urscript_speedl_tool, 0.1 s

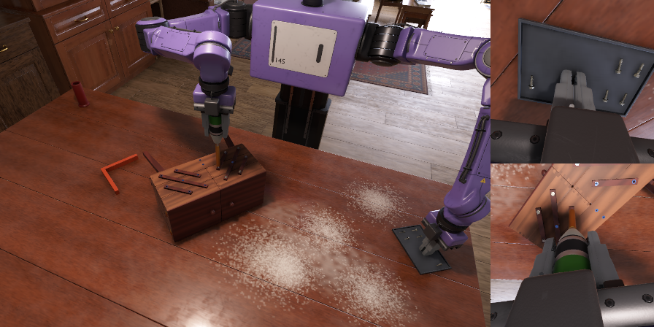R -61 495 644, 0 100 0, -99 0 12, 37. L 543 769 469, -3 100 0, -23 0 97, 4. Base. Camera 785, 2 69 73, 100 -3 0

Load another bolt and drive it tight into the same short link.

speedl(in_tool([0.000, 0.000, 0.000, 0.00, 0.00, 0.00]), a=5) # right
rq_move(182) # right
speedl(in_tool([0.000, 0.000, 0.000, 0.00, 0.00, 0.00]), a=5) # left
rq_move(255) # left
set_base([0.000, 0.000, 0.00])
